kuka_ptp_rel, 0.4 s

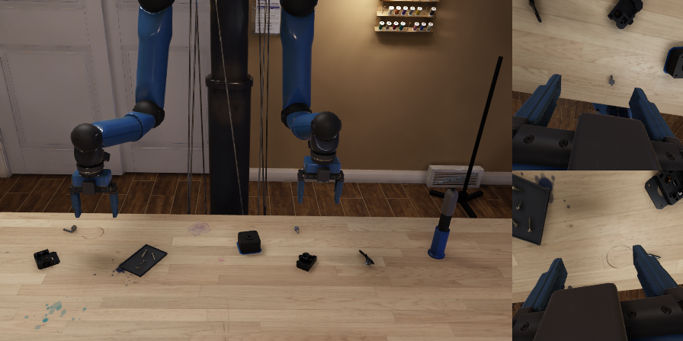R joints 19 10 96 1 -103 -21, 483 -351 118, 5 0 -100, 4 -100 0, 91. L joints 8 6 108 0 -114 -8, 454 271 156, 0 0 -100, 0 -100 0, 94. Torso joints 737. Base. Camera 1616 54 877, -88 3 -48, 2 100 3

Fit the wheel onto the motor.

R: PTP_REL {A1 11.38, A2 -1.60, A3 -1.03, A4 -0.26, A5 1.48, A6 -10.23}
L: PTP_REL {A1 0.01, A2 0.03, A3 -0.06, A4 0.01, A5 0.02, A6 -0.01}
